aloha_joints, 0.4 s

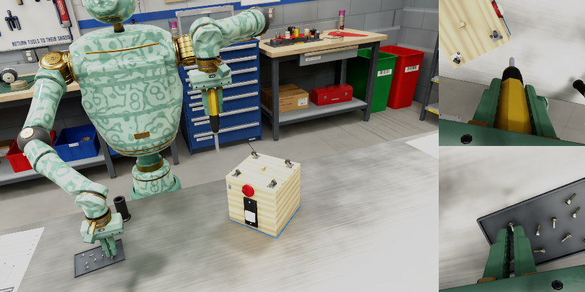R joints 63 19 -86 59 91 -82 67, 525 -152 25, 0 0 -100, -1 -100 0, 7. L joints 121 45 -107 101 143 -108 88, 464 230 399, -1 -1 -100, 0 -100 1, 28. Torso joints 383. Base. Camera 1318 51 730, -87 19 -46, 26 96 -9
[2.118, 0.792, -1.859, 1.767, 2.499, -1.889, 1.536, 0.25, 1.107, 0.327, -1.501, 1.024, 1.583, -1.434, 1.172, 0.06, 0.383, 0.000, 0.000, 0.000]

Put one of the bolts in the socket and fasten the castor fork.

[2.120, 0.791, -1.860, 1.766, 2.502, -1.891, 1.538, 0.00, 1.093, 0.316, -1.499, 0.995, 1.569, -1.412, 1.143, 0.08, 0.383, 0.000, 0.000, 0.000]
